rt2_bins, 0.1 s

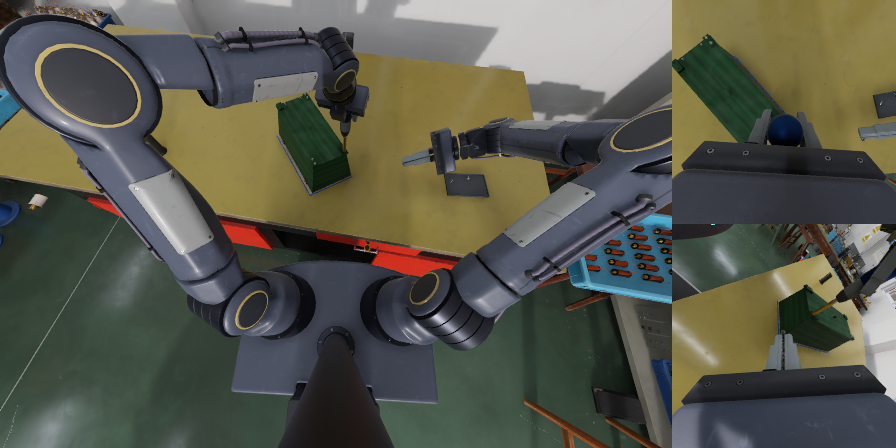R 465 -183 936, -1 88 -47, 61 37 69, 2. L 531 -2 1035, 47 -13 -87, -26 -97 0, 35. Base. Camera 30 2 1469, 39 2 -92, 5 -100 0

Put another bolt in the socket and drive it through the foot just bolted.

0 126 138 133 139 159 118 255 128 128 128 128 128 128 255 128 128 128
